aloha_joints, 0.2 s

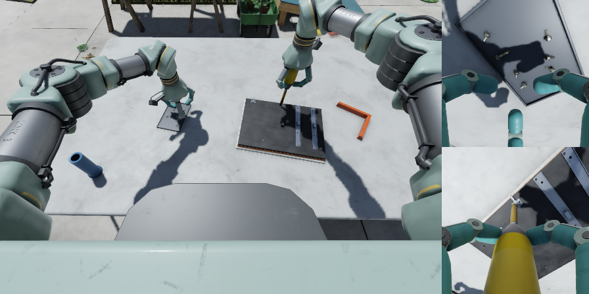R joints 90 24 -102 51 -113 97 -9, 653 -245 896, 0 -2 -100, -99 -10 0, 28, tips 0 -25 132, 18 11 132, -18 10 132. L joints 78 22 -96 60 -118 82 90, 628 155 793, 7 -8 -99, 28 96 -6, 43, tips 0 30 133, 26 -15 133, -26 -15 133. Torso joints 358. Base. Head 0 59. Camera 96 -1 1377, 52 0 -86, 0 -100 0
[1.357, 0.376, -1.675, 1.053, -2.056, 1.432, 1.567, 0.31, 0.000, 0.030, 0.133, 0.026, -0.015, 0.133, -0.026, -0.015, 0.133, 1.572, 0.412, -1.777, 0.886, -1.979, 1.695, -0.156, 0.20, 0.000, -0.025, 0.132, 0.018, 0.011, 0.132, -0.018, 0.010, 0.132, 0.358, 0.000, 0.000, 0.000, 0.000, 1.021]

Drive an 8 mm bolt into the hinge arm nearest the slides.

[1.357, 0.376, -1.675, 1.053, -2.056, 1.431, 1.567, 0.31, 0.000, 0.030, 0.133, 0.026, -0.015, 0.133, -0.026, -0.015, 0.133, 1.586, 0.424, -1.811, 0.911, -1.940, 1.660, -0.629, 0.09, 0.001, -0.004, 0.117, -0.008, -0.006, 0.108, 0.004, -0.003, 0.114, 0.357, 0.000, 0.000, 0.000, 0.000, 1.021]
